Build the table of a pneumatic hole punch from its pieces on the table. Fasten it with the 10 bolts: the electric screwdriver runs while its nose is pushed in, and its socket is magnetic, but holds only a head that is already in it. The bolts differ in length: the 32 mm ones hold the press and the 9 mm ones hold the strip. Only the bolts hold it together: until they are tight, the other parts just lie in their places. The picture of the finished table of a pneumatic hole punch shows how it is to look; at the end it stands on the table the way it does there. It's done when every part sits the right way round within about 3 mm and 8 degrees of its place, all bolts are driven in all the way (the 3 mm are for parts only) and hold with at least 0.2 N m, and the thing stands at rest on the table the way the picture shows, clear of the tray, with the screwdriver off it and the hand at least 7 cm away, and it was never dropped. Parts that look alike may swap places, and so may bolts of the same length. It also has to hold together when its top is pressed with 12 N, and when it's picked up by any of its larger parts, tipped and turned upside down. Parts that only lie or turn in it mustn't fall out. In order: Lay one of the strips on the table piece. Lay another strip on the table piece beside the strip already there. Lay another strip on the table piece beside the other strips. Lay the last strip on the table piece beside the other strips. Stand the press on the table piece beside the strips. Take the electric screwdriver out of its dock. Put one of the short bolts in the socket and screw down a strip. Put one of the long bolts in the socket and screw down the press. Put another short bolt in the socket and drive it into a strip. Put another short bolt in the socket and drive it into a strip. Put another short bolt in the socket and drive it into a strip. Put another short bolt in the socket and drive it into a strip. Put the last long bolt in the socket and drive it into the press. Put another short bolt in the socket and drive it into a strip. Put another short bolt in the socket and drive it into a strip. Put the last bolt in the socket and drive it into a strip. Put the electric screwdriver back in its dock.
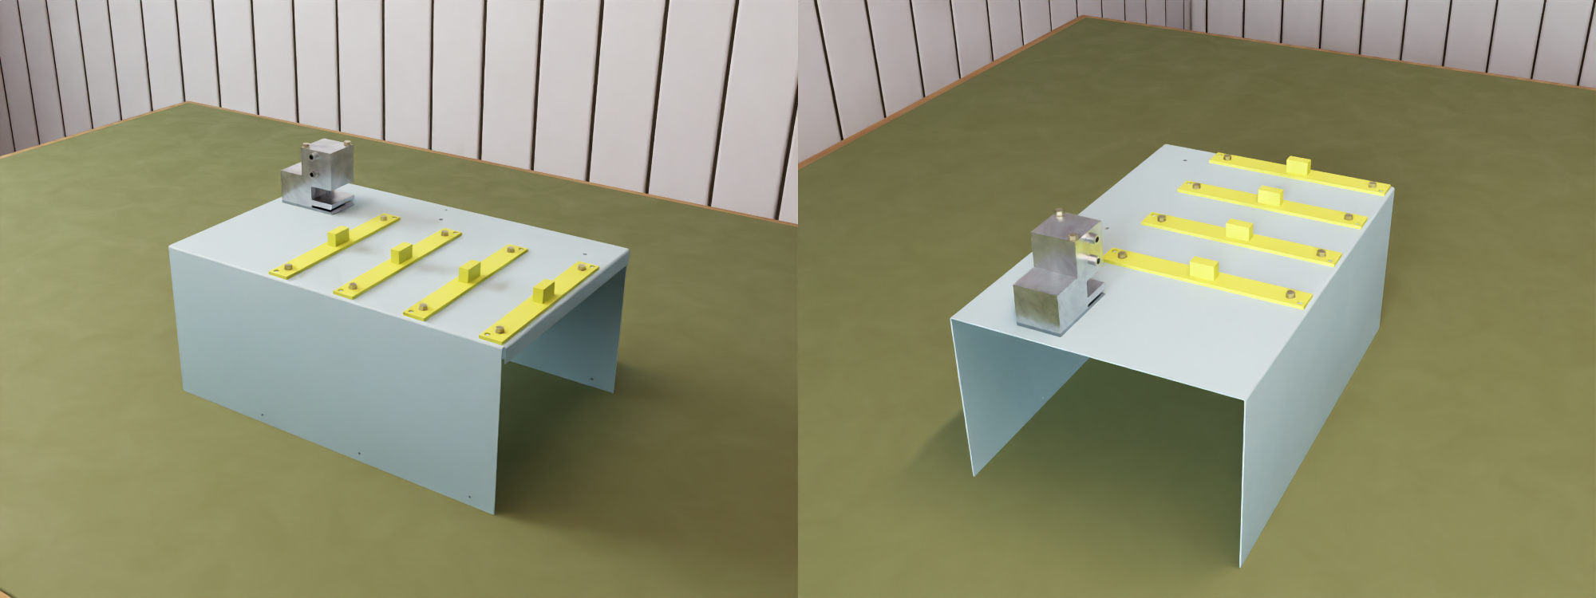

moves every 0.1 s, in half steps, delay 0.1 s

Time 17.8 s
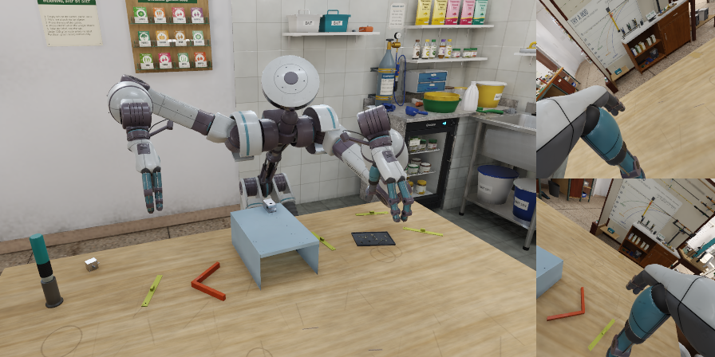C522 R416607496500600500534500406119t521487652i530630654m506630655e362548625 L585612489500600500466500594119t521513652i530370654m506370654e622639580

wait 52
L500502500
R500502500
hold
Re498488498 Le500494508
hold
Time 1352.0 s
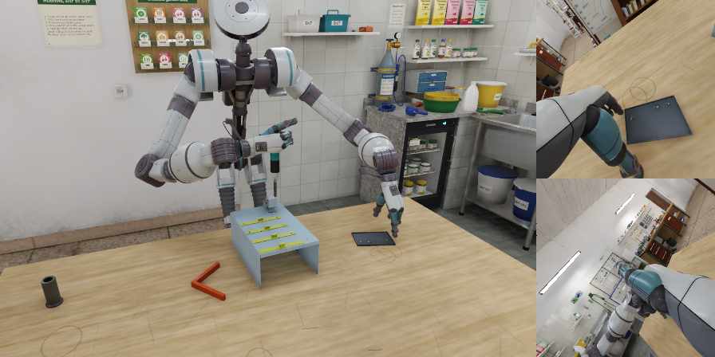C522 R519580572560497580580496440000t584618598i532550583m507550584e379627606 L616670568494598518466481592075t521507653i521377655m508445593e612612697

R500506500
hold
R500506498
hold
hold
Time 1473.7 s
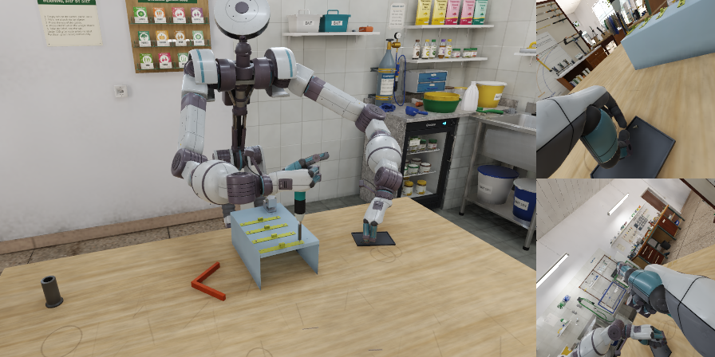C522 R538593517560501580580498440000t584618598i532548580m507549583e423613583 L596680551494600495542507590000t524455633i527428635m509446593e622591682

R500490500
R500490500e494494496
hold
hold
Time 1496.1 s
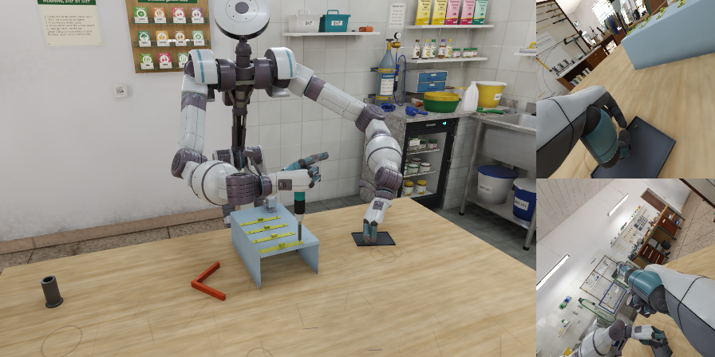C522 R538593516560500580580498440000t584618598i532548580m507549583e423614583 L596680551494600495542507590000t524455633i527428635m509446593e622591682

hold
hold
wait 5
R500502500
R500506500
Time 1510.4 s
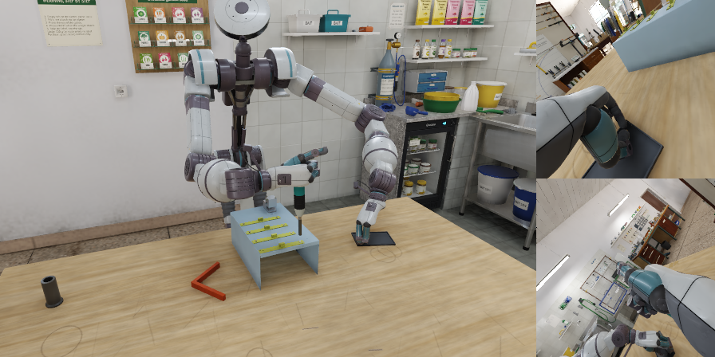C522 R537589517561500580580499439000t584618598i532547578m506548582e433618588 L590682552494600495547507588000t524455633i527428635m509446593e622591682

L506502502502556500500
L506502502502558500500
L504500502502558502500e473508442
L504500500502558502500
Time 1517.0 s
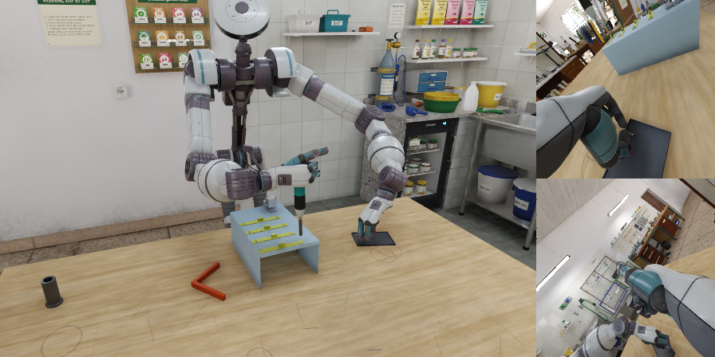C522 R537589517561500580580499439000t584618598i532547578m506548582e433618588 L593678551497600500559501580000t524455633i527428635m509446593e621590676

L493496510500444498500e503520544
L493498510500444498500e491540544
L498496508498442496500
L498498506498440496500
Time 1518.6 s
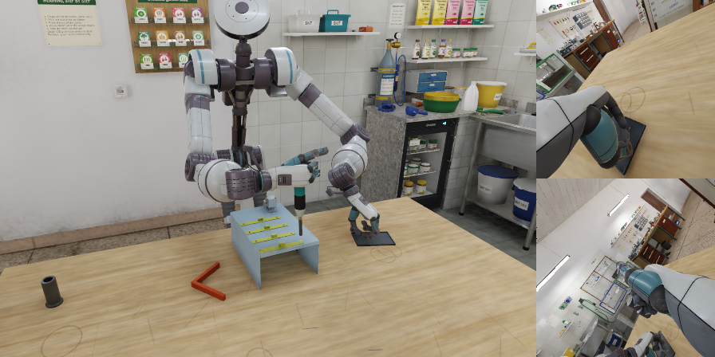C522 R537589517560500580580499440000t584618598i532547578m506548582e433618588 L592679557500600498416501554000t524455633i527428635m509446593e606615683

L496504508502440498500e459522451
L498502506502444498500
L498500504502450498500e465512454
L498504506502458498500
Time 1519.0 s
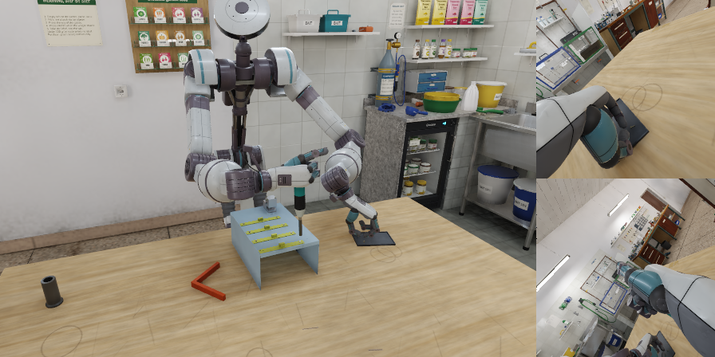C522 R537589517560500580580499440000t584618598i532547578m506548582e433618588 L591679558501600497401501516000t524455633i527428635m509446593e598620675

L498502504502468498500
L498502502502480498500
L500502500502488498500
hold
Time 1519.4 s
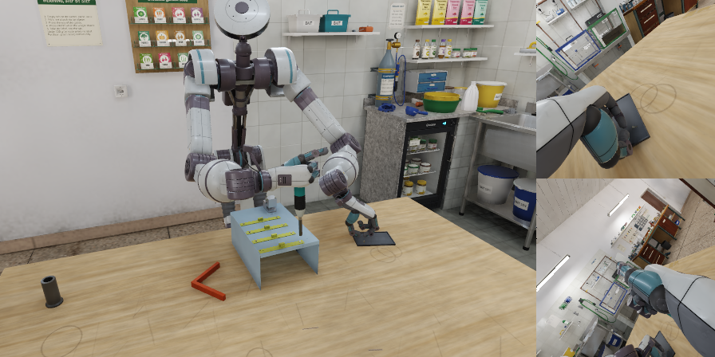C522 R537589517560500580580499440000t584618598i532547578m506548582e433618588 L591679559502600498400501493000t524455633i527428635m509446593e592623670

hold
hold
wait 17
L502500498
L502502494
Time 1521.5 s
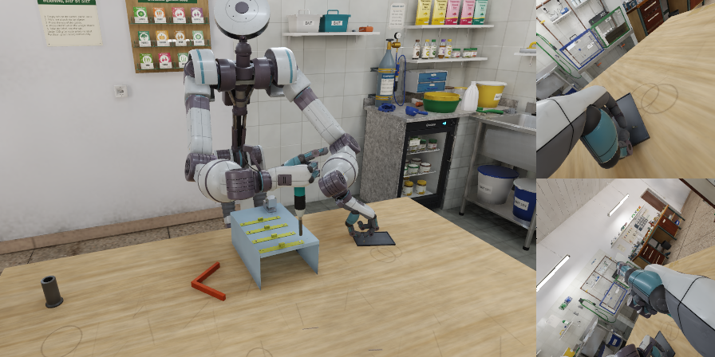C522 R537589517561500580580499439000t584618598i532547578m506548582e433618588 L591680559502600499400502491000t524455633i527428635m509446593e591623669

L505504488
L505506484
L503506482
L503508484
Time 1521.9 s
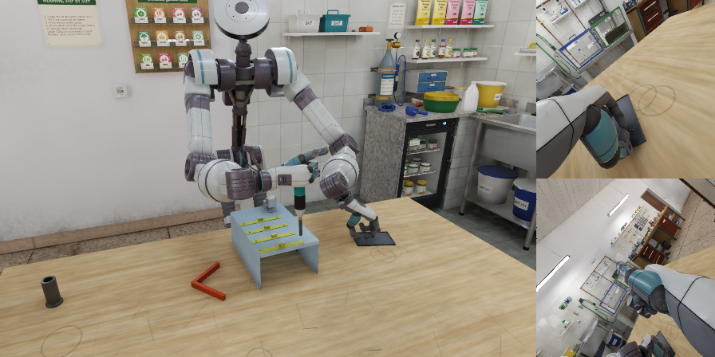C522 R537589517561500580580499439000t584618598i532547578m506548582e433618588 L592681556502600499400502491000t524455633i527428635m509446593e590623667

L503508486
L503508490
L502506494498498502500
hold
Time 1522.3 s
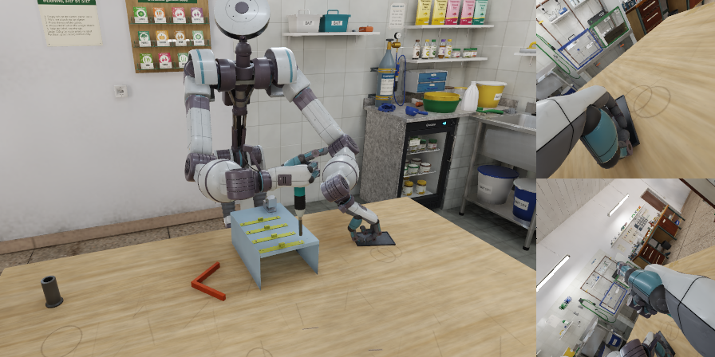C522 R537589517561500580580499439000t584618598i532547578m506548582e433618588 L592682554502600499400502491000t524455633i527428635m509446593e589623664

L500502500500500500500
hold
hold
hold
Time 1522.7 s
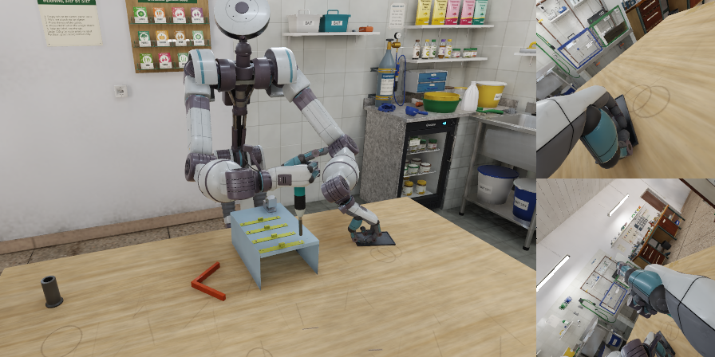C522 R537589517561500580580499439000t584618598i532547578m506548582e433618588 L592683553502600499400502490000t524455633i527428635m509446593e588623664

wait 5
L500502500
hold
L500504502
L500504502
Lt500496500i500504500
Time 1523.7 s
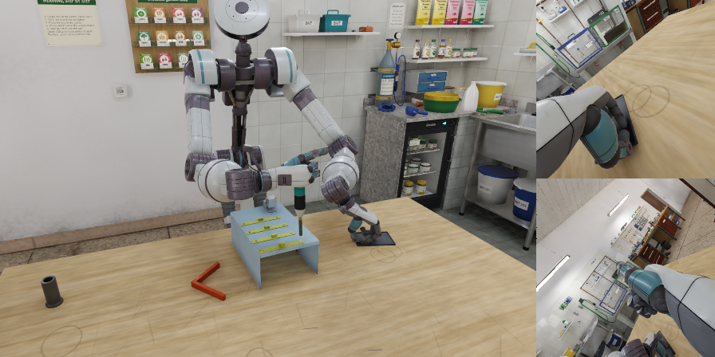C522 R537589517561500580580499439000t584618598i532547578m506548582e433618588 L592683553502600499400502490000t524455633i527428635m509446593e588623664

hold
L500502500t500496500i500504501
Lt500499500i500501501
Lt500498499i500502499m500500499
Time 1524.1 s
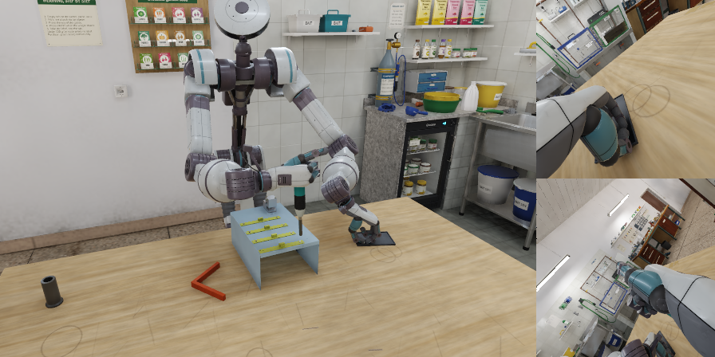C522 R537589517561500580580499439000t584618598i532547578m506548582e433618588 L593683553502600498400502490000t524451633i527432635m509446593e588623664

L500504500t501495498i501504498m500500496
Lt501493497i501506497
Lt501496498i501504498m500500496
Lt500499499i500502499m500500496
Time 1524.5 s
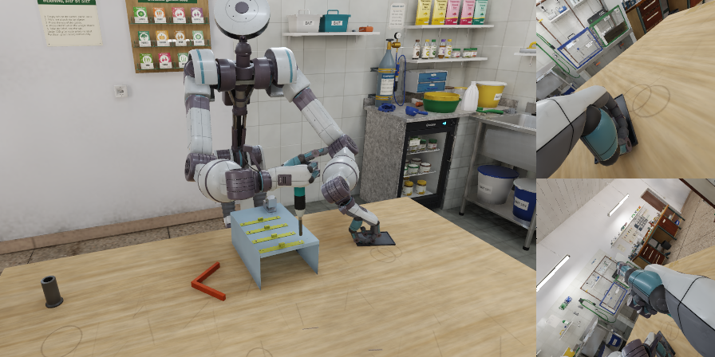C522 R537589517561500580580499439000t584618598i532547578m506548582e433618588 L593684553502600498400502490000t524449633i528434634m509446589e588623664

Lm500500496
hold
Lt501498499
hold
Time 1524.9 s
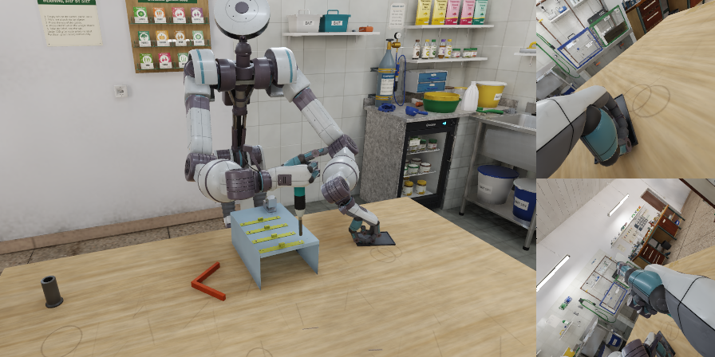C522 R537589517561500580580499439000t584618598i532547578m506548582e433618588 L593684553502600498400502490000t524450632i528434634m509445585e588623664

Lm500500501
hold
hold
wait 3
Le387588519
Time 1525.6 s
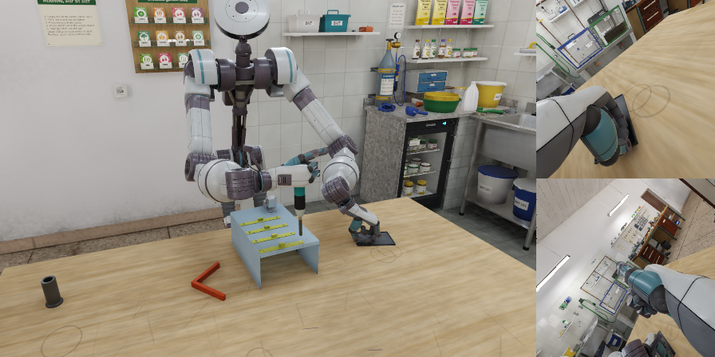C522 R537589517561500580580499439000t584618598i532547578m506548582e433618588 L593684553502600498400502490000t524450632i528434634m509446585e588623664

hold
hold
L504500506m500500499
L502496502
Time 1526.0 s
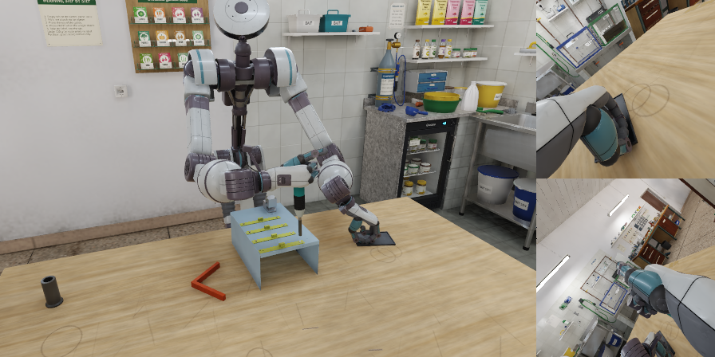C522 R537589517561500580580498439000t584618598i532547578m506548582e433618588 L592684553501600499400501490000t524450632i528434634m509446585e574634667

L502490502m500500498
L500486500
L498488498m500500498
hold
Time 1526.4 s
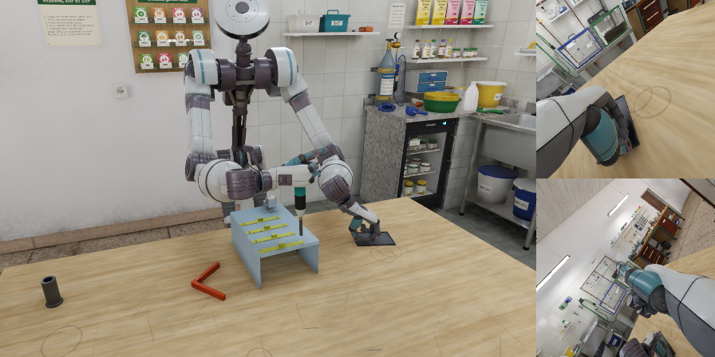C522 R538589517560500580580499440000t584618598i532547578m506548582e434618588 L593682554502600499400501490000t524450632i528434634m509445583e574634667

hold
Lm500499499
hold
hold
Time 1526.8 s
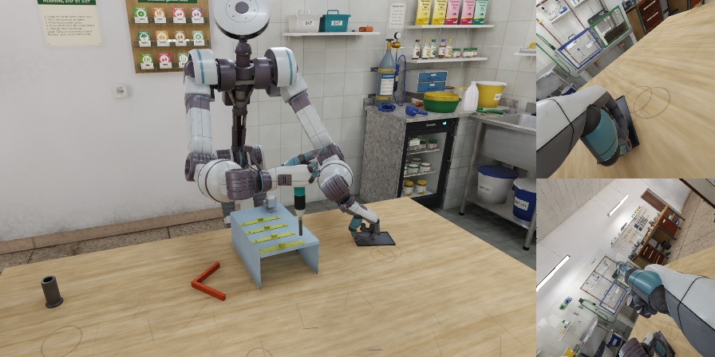C522 R537589517561500580580499439000t584618598i532547578m506548582e433618588 L592682553502600499400502490000t524450632i528434634m509445582e574634667

Lm500500499
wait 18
Lt500498500
hold
hold
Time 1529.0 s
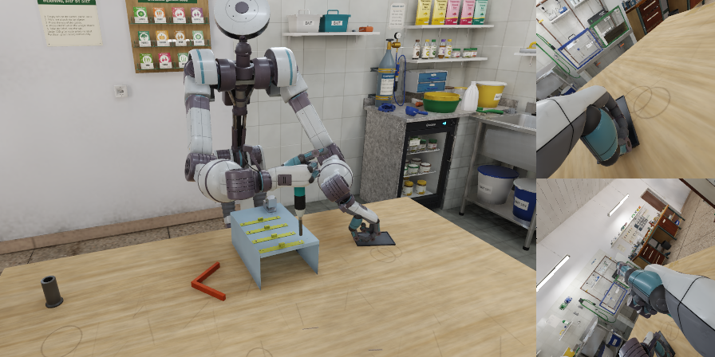C522 R537589517561500580580499439000t584618598i532547578m506548582e433618588 L592682553502600499400502490000t524450633i528434635m509445581e574634667

Li500503499
hold
hold
hold
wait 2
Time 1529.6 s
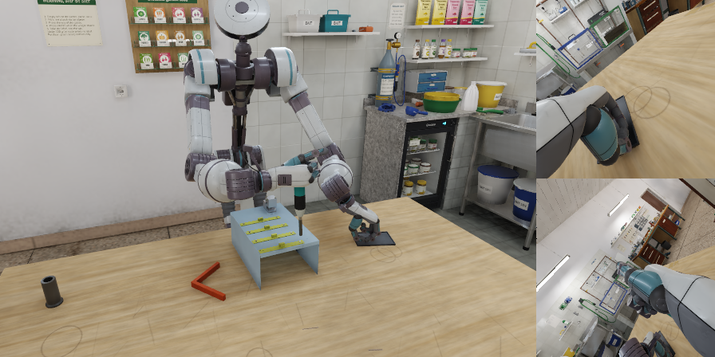C522 R537589517561500580580499439000t584618598i532547578m506548582e433618588 L592682553502600499400502490000t524450633i528434635m509445581e574634667

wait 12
L500498500
R502496502 L500494502
R504496504 L500490502
R506492508e494502500 L500482502
R509492513e488502499 L500474500
R513488519e480500497 L498466500500504496500
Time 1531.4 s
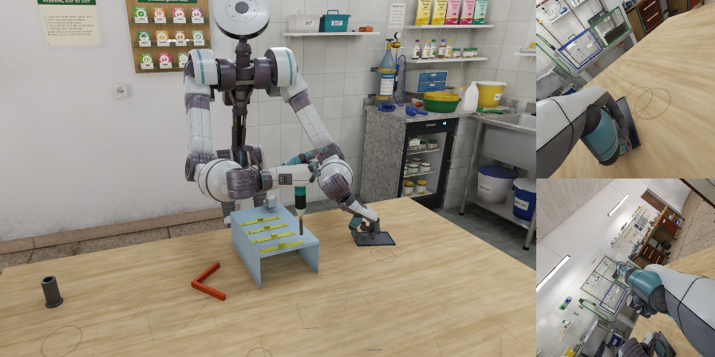C522 R538589517561500580580499439000t584618598i532547578m506548582e433618588 L592680554502600499400502490000t524450633i528434635m509445581e575634667

R517486523e482500499 L496462498502510492500
R519486525e482502501 L492462498505516486500
R521486525e478500499 L490462497505520480500
R520486527e476498497 L486464497506526474500
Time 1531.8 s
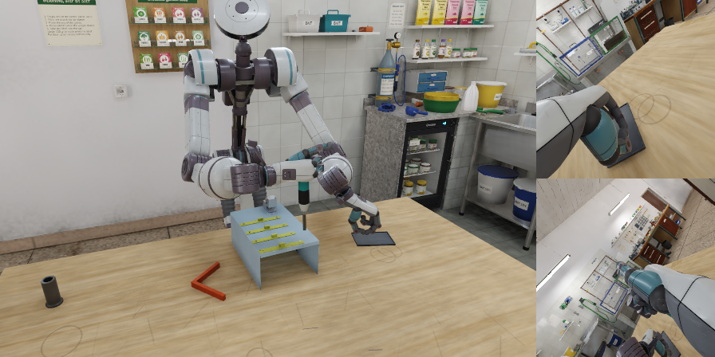C522 R541586521560500580580499440000t584618598i532547578m506548582e430618588 L592672553507600500400507496000t524450633i528434635m509445581e577632666

R519484525 L486464495508532470500
R517484525 L484466497508536470500
R519484525 L484468499508536468500
R520484527 L484472501508536468500
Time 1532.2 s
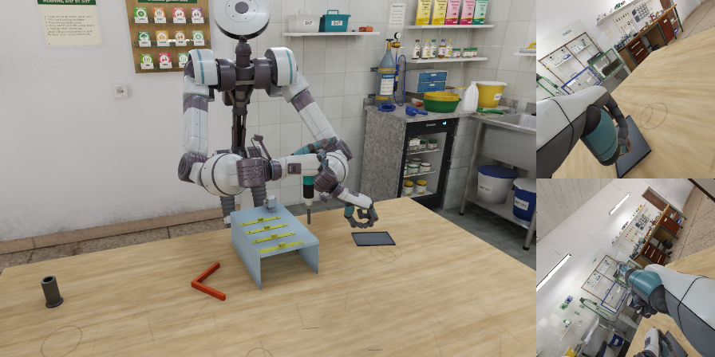C522 R545584527560500580580499440000t584618598i532547578m506548582e428619588 L590665552526596501405526518000t524450633i528434635m509445581e583629667

R520484527 L480472499508536468500e535476510
R518484527 L478472497508536468500
R519486525e494500500 L478472497508536468500
R521488525e483494491 L476476499508536468500
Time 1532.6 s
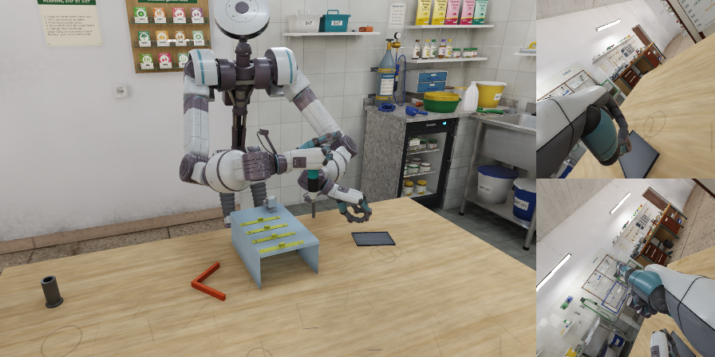C522 R550580533560500580580499440000t584618598i532547578m506548582e429620589 L587658552550587496424546545000t524450633i528434635m509445581e591624670

R521486525e479492489 L474478496508536468500
R518482527498500502500 L472478494506536468500
R520486527 L472482496508534468500
R521486525 L472480498508536468500e531472510
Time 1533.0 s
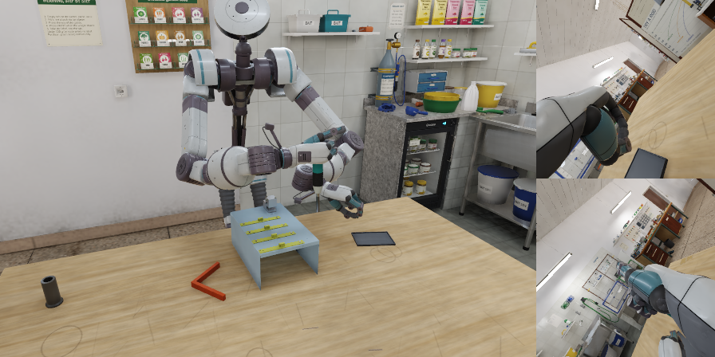C522 R553578537560500580580499440000t584618598i532547578m506548582e426619588 L582653550564575487446557562000t524450633i528434635m509445581e596620671

R522482527 L474478498508536468500i501503498
R521482525 L476480499508536468500
R521484525 L476482501508536468500
R521486523 L476478499508536468500e539464514
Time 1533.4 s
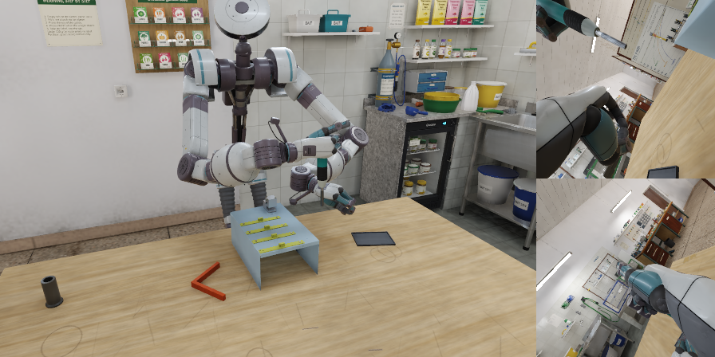C522 R558575543560500580580499440000t584618598i532547578m506548582e428620589 L577648549576558472481562576000t524450633i528434635m509445581e604614674

R521486525 L478478499508536470500
R521486525 L478478497508536470500
R519484525 L478478497508538468500
R518484527e496494494 L478478495508538468500
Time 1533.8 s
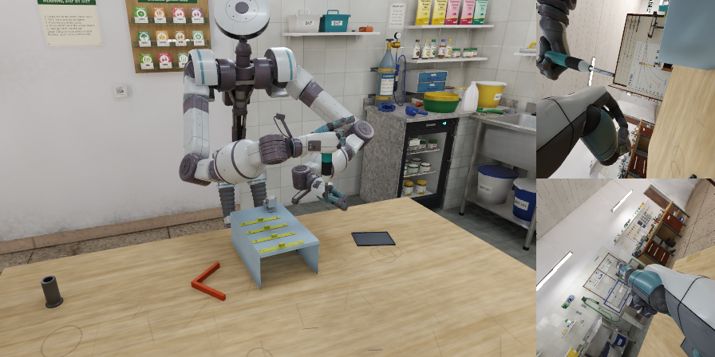C522 R562573547560500580580499440000t584618598i532547578m506548582e429620589 L573644548579545458510558581000t524450633i528434635m509445581e609608676

R518484527e483486485 L480478495508536468500
R518486527e481482483 L478480497508536470500e535452512
R519486525 L478480497508538468500
R520484527498500502500 L480482497508538468500
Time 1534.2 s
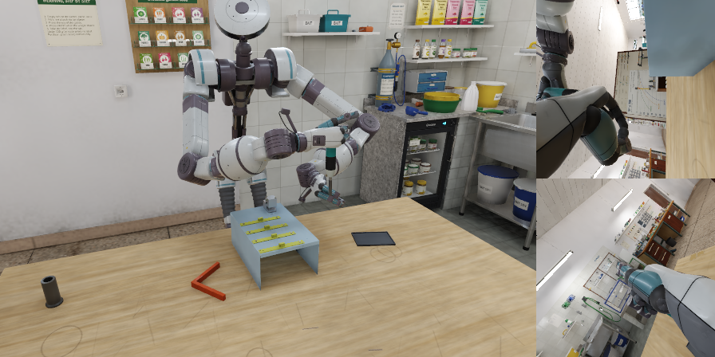C522 R566570552561500580580499440000t584618598i532547578m506548582e428619587 L568639547574530440542548577000t524450633i528434635m509445581e616600679

R521486523 L482490497508538468500
R521486523 L484496497508536470500
R519488523 L488504497508534472500e525458510
R517492523 L490510495507530476500
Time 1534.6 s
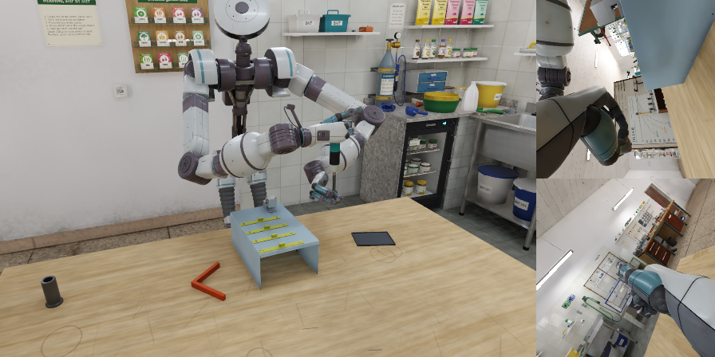C522 R570567557560501580580499440000t584618598i532547578m506548582e429618587 L563636546563518424569531565000t524450633i528434635m509445581e622591682

R515502519 L496512496507524480500
R511510517 L498512498505518484500
R507522512 L500508500503512490500
R504530508e493510510 L498506500502506496500
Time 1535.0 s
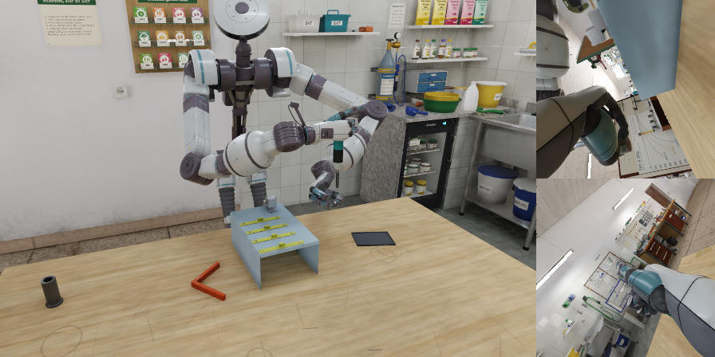C522 R573567561560501580580499440000t584618598i532547578m506548582e431619588 L561638545551512415583517553000t524450633i528434635m509445581e625586683

R500532504
R498528502
R498524500 L500500500500502500500
R500512500
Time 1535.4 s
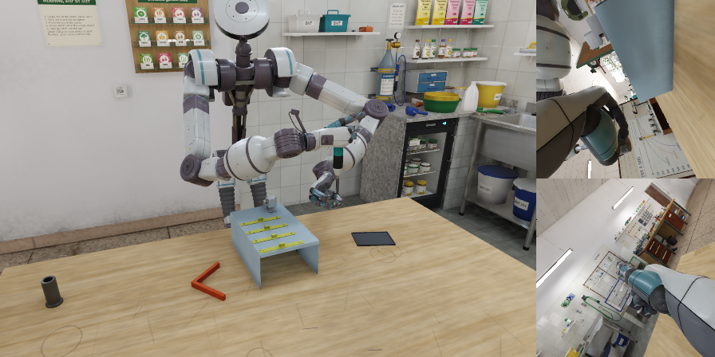C522 R573574562561501580580499439000t584618598i532547578m506548582e430622590 L561639545549512414585515551000t524450633i528434635m509445581e625586683

R500504500
hold
R500500500 L500500502
hold
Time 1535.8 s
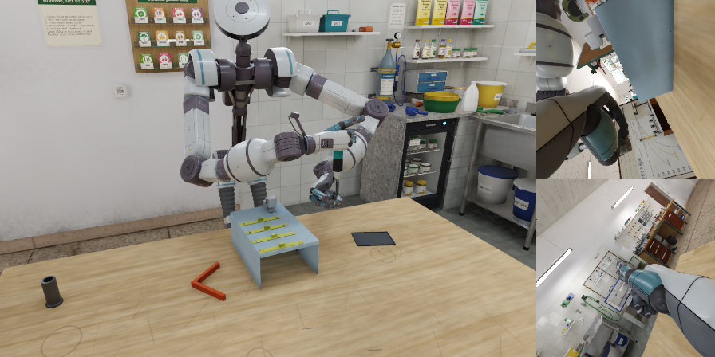C522 R573576562560501580580499440000t584618598i532547578m506548582e430622591 L561639545549512413585515550000t524450633i528434635m509445581e625585684

hold
L500500500
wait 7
Lt501498499
hold
hold
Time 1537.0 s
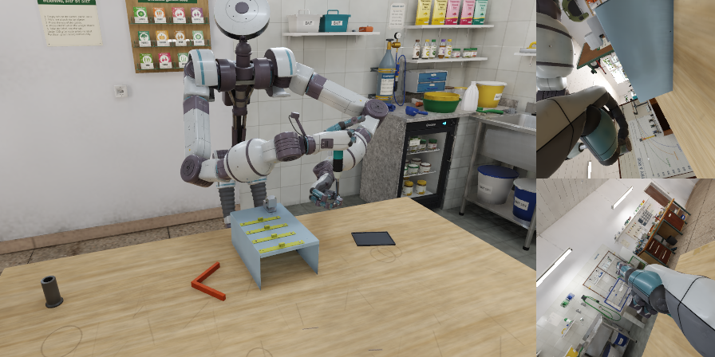C522 R573576562561501580580499439000t584618598i532547578m506548582e430622591 L561639545549512413585515550000t524450633i528434635m509445581e625585684

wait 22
R500500500
R500504500498500504500
R500514500498500506500
R500522502496500506500
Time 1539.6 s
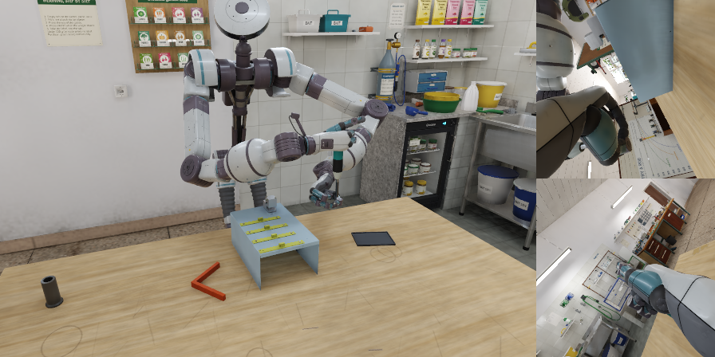C522 R574577562560501580580500440000t584618598i532547578m506548582e430622591 L561639545549512413585515550000t524450633i528434635m509445581e625585684

R500528502496500506500
R500526500496500506500
R500520498
R500516500
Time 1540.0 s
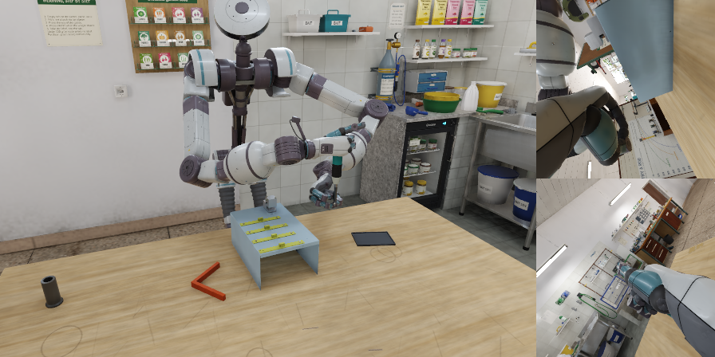C522 R574582562560504580580502439000t584618598i532547578m506548582e429623592 L561639545549512413585515550000t524450633i528434635m509445581e625585684

R502514502
R502514502
R502514502
R500514502 L500496500
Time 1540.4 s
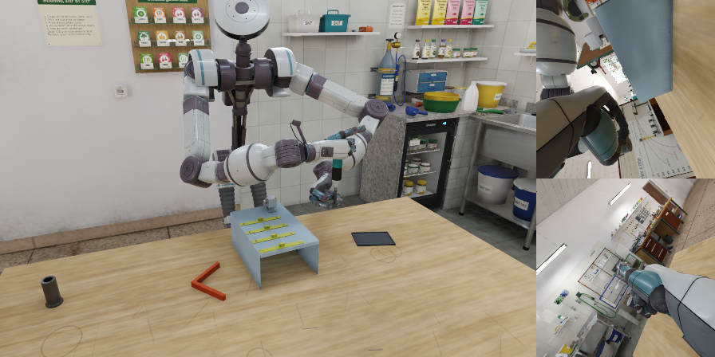C522 R574585562560505580580501439000t584618598i532547578m506548582e429624592 L561639545549512413585515550000t525450633i528434635m509445581e625585684

R500512502 L500496500
hold
R500508502
Lt499497499i500502499
